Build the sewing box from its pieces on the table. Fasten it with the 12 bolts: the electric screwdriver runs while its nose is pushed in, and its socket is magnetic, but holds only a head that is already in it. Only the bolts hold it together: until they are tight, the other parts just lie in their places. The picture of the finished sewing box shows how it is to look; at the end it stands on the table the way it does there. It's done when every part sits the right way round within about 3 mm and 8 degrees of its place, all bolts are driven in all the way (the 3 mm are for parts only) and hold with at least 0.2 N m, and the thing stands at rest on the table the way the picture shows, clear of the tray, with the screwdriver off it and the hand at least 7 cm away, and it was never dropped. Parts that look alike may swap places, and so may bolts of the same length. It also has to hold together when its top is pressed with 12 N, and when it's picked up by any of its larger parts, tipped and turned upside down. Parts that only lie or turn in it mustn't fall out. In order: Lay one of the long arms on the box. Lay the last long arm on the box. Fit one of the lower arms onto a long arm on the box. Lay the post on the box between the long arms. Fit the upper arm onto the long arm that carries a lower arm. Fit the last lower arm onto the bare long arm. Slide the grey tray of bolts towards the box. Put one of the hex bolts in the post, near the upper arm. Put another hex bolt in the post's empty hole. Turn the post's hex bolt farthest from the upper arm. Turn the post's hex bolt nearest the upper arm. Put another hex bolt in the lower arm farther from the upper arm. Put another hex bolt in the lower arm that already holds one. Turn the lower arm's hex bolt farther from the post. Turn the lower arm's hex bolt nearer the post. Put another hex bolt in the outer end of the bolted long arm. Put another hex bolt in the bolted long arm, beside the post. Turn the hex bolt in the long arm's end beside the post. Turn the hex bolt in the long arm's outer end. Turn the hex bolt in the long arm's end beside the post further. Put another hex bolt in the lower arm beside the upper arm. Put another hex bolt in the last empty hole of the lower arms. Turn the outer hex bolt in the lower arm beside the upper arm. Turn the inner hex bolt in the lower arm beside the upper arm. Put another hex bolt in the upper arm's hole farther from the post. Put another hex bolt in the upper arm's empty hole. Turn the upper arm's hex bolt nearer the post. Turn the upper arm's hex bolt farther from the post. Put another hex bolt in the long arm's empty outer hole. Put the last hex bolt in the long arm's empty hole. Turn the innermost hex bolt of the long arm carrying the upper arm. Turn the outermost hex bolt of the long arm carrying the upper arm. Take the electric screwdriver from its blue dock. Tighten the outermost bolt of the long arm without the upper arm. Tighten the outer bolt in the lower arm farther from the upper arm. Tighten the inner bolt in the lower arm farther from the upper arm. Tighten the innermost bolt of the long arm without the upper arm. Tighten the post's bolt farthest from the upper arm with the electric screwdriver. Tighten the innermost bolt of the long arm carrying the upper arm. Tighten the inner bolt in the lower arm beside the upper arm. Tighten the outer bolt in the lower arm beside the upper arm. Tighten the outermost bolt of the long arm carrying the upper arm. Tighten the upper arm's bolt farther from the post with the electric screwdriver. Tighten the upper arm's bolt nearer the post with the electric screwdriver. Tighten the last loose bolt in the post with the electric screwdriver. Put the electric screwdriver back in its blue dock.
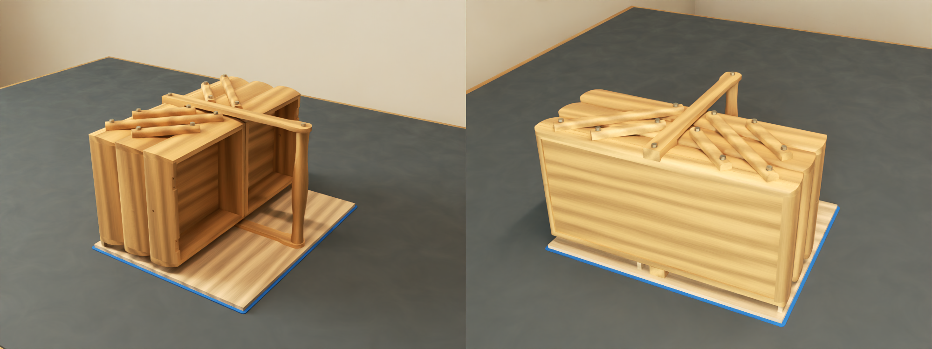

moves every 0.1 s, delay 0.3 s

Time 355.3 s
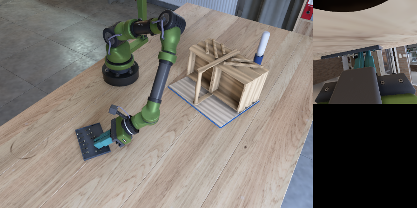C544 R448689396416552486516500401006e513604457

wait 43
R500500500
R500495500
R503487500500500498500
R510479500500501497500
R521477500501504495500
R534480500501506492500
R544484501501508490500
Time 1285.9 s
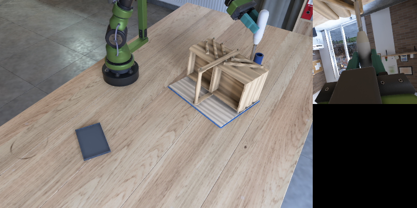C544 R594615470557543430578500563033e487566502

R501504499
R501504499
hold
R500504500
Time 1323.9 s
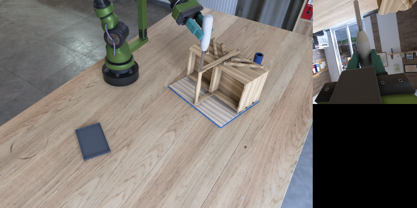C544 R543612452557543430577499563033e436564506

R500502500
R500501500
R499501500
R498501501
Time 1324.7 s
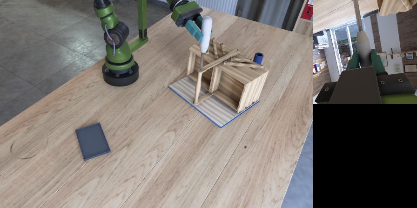C544 R542613452558543430577499563033e436564506

R502501498
R503501500
R503501501
R502501502
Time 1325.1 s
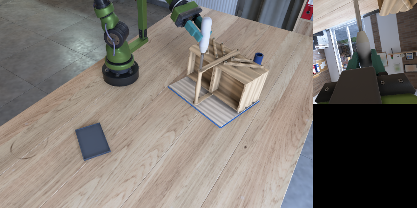C544 R542613451558543430577499563033e436564506

R500501503
R499501503
R498501502
R497501501
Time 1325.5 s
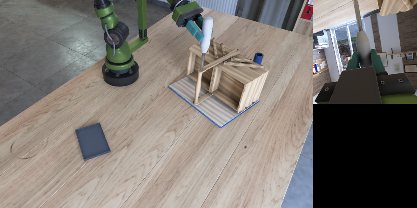C544 R543613452557543430577500563033e437564506

R499501499
R501502499
R501503499
R500502500
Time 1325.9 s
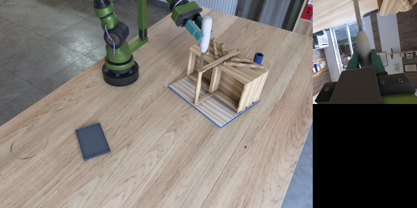C544 R542613452558542430577500563033e436564506

R500503500
R501503500
R500504500
hold
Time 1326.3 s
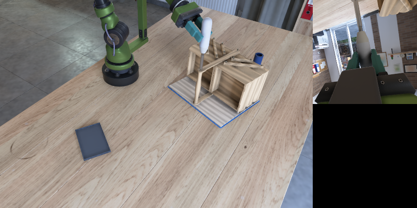C544 R542614452557543430577500563033e437564506

R500503500
hold
hold
R500503500
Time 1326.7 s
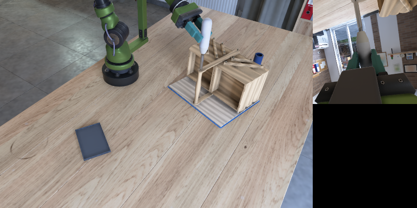C544 R542615452558542430577500563033e437564506

hold
hold
hold
hold
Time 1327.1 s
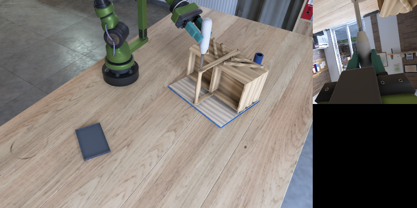C544 R542615452557542430577500563033e437564506

hold
hold
hold
hold
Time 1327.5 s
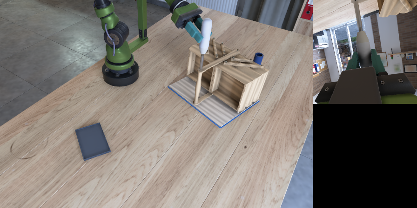C544 R542615452557542430577500563033e437564506

hold
hold
hold
hold
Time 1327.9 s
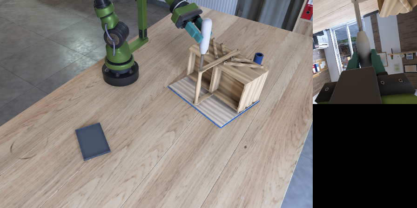C544 R542615452557542430577500563033e437564506

hold
hold
hold
hold
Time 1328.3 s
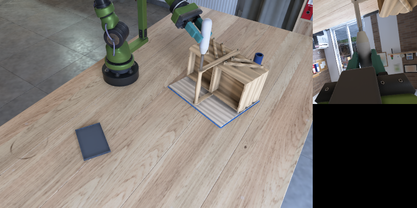C544 R542615452557542430577500563033e437564506

hold
R500503500
R500504500
hold
R500504499
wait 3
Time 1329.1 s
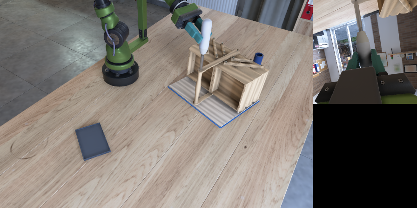C544 R542615452557542430577500563033e437564506

hold
hold
R500504499
hold
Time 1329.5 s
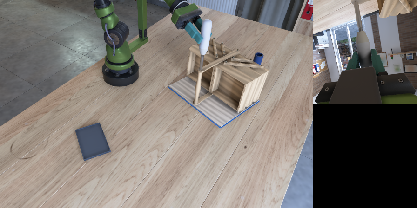C544 R542615452558543430577500563033e437564506

hold
hold
hold
hold
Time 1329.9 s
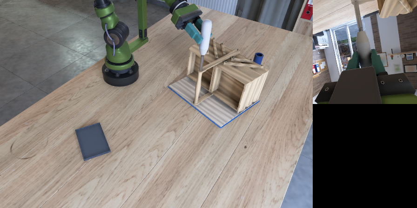C544 R542616452558543430577500563033e438564506

hold
R500503500
hold
hold
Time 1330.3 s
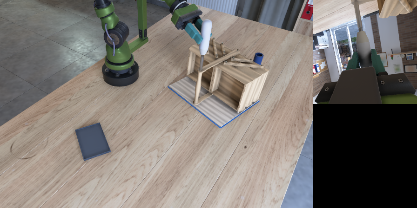C544 R542616452558543430577499563033e438564506

R500503499
hold
hold
R500503500
